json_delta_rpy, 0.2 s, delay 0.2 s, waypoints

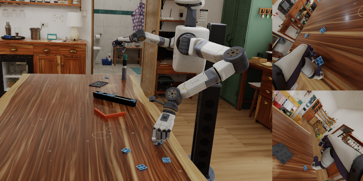R 561 -380 269, 46 -14 -88, 89 3 46, 26, tips 16 19 106, 17 76 107, 6 44 74, -10 40 66, -21 39 60. L 198 640 7, 0 0 -100, -39 -92 0, 26, tips 16 -18 106, 16 -75 108, 6 -44 74, -10 -40 66, -21 -39 60. Base. Camera 229 1787 574, 7 -96 -28, -99 -9 5

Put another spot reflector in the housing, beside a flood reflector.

{"right": {"position": {"x": 0.2, "y": 0.7, "z": 1.1}, "grip": 0.28, "thumb": {"thumb_x": 0.1, "thumb_y": 0.6, "thumb_z": 0.0}, "index": {"index_x": 0.0, "index_y": 0.1, "index_z": 0.0}, "middle": {"middle_x": 0.0, "middle_y": 0.2, "middle_z": -0.5}, "ring": {"ring_x": 0.0, "ring_y": 0.8, "ring_z": 0.0}, "little": {"little_x": 0.1, "little_y": 0.0, "little_z": 0.1}}, "left": {"position": {"x": 0.0, "y": 0.0, "z": -4.0}, "grip": 0.28, "thumb": {"thumb_x": -0.1, "thumb_y": 0.2, "thumb_z": 0.0}, "index": {"index_x": -0.3, "index_y": 0.2, "index_z": -0.1}, "middle": {"middle_x": 0.0, "middle_y": 0.0, "middle_z": 0.1}, "ring": {"ring_x": 0.0, "ring_y": 0.0, "ring_z": -0.8}, "little": {"little_x": 0.1, "little_y": 0.0, "little_z": 0.1}}, "base": {"forward": -0.2, "left": 0.6, "turn_left": 0.0}}
